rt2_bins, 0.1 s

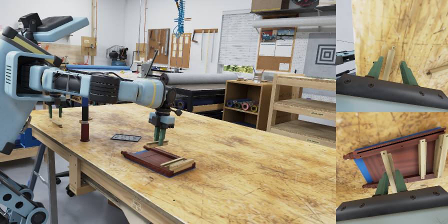R 482 -526 86, -8 3 -100, 7 -100 -3, 18. L 346 284 53, 0 1 -100, 100 -3 0, 46. Base. Camera -291 -1409 447, 67 72 -19, 74 -67 6

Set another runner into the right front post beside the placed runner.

0 127 119 121 128 128 128 255 127 128 128 128 128 128 149 128 128 128
